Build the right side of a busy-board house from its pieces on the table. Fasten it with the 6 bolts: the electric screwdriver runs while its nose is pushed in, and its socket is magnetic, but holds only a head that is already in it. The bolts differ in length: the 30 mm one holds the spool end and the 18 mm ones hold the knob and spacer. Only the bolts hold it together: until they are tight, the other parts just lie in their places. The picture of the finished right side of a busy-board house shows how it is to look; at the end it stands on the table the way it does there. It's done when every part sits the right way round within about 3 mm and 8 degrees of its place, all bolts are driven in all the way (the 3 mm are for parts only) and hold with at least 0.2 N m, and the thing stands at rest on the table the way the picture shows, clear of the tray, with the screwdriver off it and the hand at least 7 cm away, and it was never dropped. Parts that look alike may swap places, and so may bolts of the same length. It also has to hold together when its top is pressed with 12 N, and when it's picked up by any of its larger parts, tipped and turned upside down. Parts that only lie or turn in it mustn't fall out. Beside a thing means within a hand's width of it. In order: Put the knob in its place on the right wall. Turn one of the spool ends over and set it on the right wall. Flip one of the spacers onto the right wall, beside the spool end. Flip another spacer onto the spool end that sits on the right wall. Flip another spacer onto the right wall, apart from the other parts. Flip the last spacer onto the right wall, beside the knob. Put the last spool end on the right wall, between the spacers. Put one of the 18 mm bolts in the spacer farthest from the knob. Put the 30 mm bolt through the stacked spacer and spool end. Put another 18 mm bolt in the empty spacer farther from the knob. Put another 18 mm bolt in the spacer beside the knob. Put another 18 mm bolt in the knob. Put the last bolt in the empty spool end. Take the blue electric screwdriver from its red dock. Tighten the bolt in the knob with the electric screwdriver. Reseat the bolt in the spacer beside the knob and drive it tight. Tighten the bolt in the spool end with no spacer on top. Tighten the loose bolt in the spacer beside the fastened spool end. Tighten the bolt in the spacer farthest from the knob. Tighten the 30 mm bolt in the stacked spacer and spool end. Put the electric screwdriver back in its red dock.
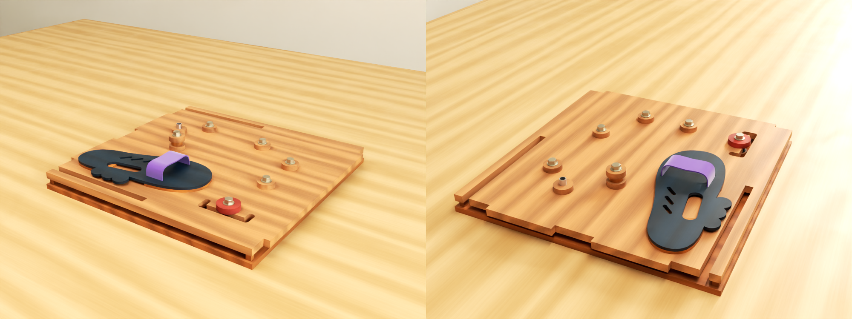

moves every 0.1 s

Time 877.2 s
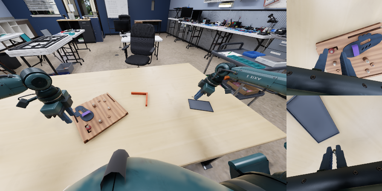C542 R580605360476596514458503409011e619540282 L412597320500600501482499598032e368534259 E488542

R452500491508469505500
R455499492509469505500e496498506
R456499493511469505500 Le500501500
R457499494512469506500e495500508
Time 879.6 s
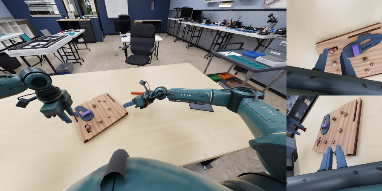C542 R472602344413548508534547582011e588562310 L412596320500600501482499598032e368534259 E488542

R451499493527485507500
R450502493526487507500
R454508493523490506500
R464517493519492505500
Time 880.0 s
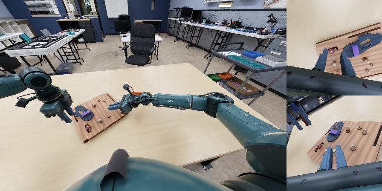C542 R449603341407536507511510599011e572572313 L412596320500600501482499598032e368534259 E488542

R478522494513495503500
R491520497506498502500
R498513500
R500508500
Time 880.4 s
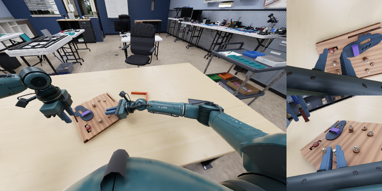C542 R445611340406533506508502600011e566581310 L412596320500600501482499598032e368534259 E488542

R500503500
hold
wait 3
R500500500501500500500
hold
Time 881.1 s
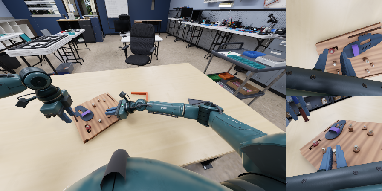C542 R445611340406533507508502600011e566582310 L412596320500600501482499598032e368534259 E488542

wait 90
R501501500
R502503500
R503504500
R502504500
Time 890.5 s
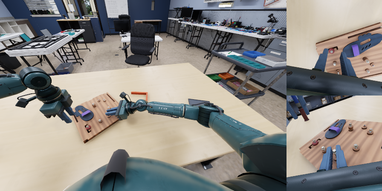C542 R445612340406533507508501600011e566582309 L412596320500600501482499598032e368534259 E488542

R501503500
R500502500
hold
R499501500
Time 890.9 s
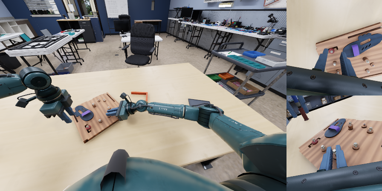C542 R445613340406533507508501600011e566583309 L412596320500600501482499598032e368534259 E488542

R499502500
hold
R500501501
hold
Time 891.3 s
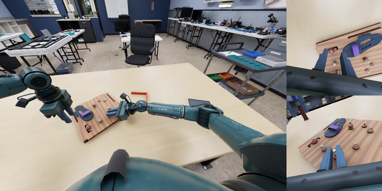C542 R445614340406533507508501600011e566583309 L412596320500600501482499598032e368534259 E488542

R499501499
hold
hold
R501500500
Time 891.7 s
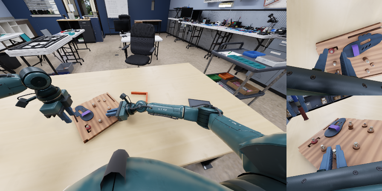C542 R445614339406533507508501600011e565584309 L412596320500600501482499598032e368534259 E488542

hold
R500501500
hold
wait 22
R500500501
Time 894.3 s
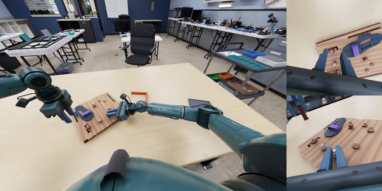C542 R445614339406533507508501600011e565584308 L412596320500600501482499598032e368534259 E488542

R500501501
hold
R500501499
R500501499
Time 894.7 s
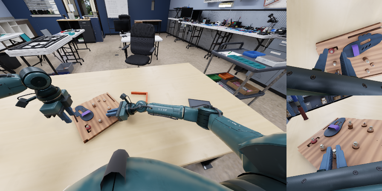C542 R445615340406533507508501600011e565584308 L412596320500600501482499598032e368534259 E488542

R500502500
R499502501
R499502500
R500501499499500499500
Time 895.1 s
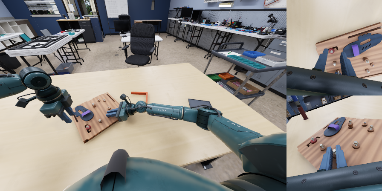C542 R445615340406533507508501600011e565585308 L412596320500600501482499598032e368534259 E488542

R501502499
R501502500500500500500
hold
hold
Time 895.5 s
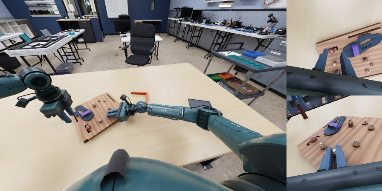C542 R445616339406534506508502600011e565585308 L412596320500600501482499598032e368534259 E488542

hold
hold
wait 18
R500500500500500500515
R500500500500500500513
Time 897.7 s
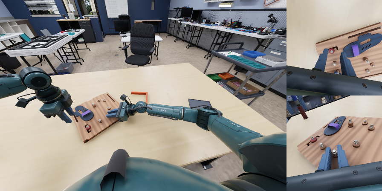C542 R445616339406534507508502600020e565585308 L412596320500600501482499598032e368534259 E488542

hold
hold
hold
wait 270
E510500
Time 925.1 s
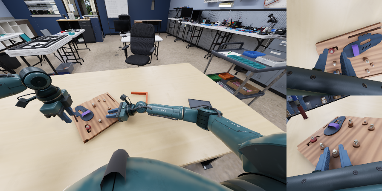C542 R445616339406534507508502600024e565585308 L412596320500600501483499598032e368534259 E488542

E534501
E567502
E598503
E620503
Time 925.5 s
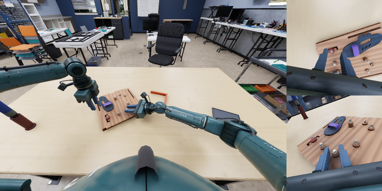C542 R472616348410534528530502595024e581585290 L435596337501600501506499600032e378534287 E501542

E625503
E615503
E588502
E553501
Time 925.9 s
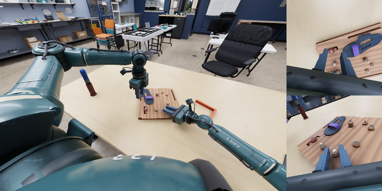C543 R535616344437534570575502566024e599584238 L498596353501600501556499583032e424534339 E532543

hold
hold
hold
hold
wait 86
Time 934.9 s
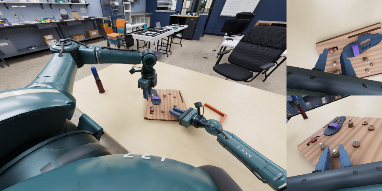C543 R541616341441534573578502562024e599584232 L504596352501600500560499580032e430534343 E535543

R500498500 L500498500
R500492500e500491501 L500492500e501490500
R500484500e499483500 L500484500e501481500
R500478500e499478500 L500478499e501477500
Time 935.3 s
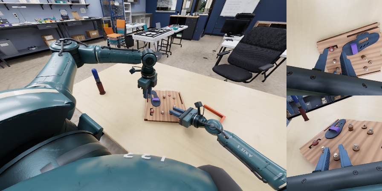C543 R541615341441534573578502562024e600585232 L504595352501600501560499580032e430534343 E535543

R500479500e499478500 L500478500e501477500
R500482500 L500482500e501480500
R500488500 L500488500
hold
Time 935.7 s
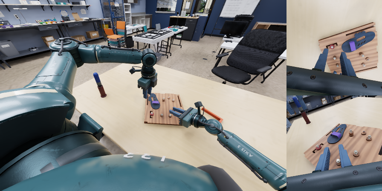C543 R541615341441534573578502562024e600584232 L504595352501600500560499580032e430533343 E535543

hold
hold
L500500500
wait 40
R502500497 L497499502500499500530
